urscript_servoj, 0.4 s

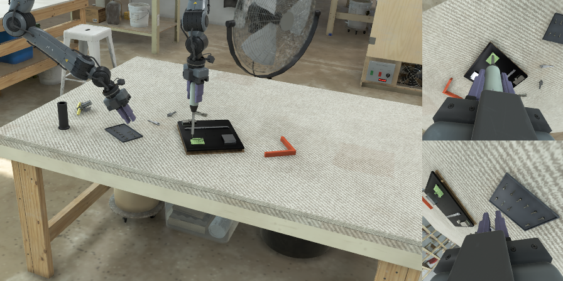R joints -11 19 -40 85 -13 -32 103, 298 -44 837, 32 41 -85, -65 -56 -51, 15. L joints 77 5 -124 56 -54 7 57, 545 87 986, 1 0 -100, -100 0 -1, 35. Torso joints 682. Base. Camera 1841 -1016 1663, -65 61 -45, 66 75 6
servoj([-0.1854, 0.3365, -0.7068, 1.4852, -0.2212, -0.5611, 1.8045]) # right
rq_move(215) # right
servoj([1.3468, 0.0814, -2.1576, 0.9729, -0.9414, 0.1260, 0.9985]) # left
rq_move(160) # left
set_torso([0.682])
set_base([0.000, 0.000, 0.0000])

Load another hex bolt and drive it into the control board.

servoj([-0.2842, 0.2252, -0.5373, 1.5006, -0.2882, -0.7670, 2.0811]) # right
rq_move(199) # right
servoj([1.3502, 0.0810, -2.1561, 0.9732, -0.9439, 0.1276, 0.9992]) # left
rq_move(254) # left
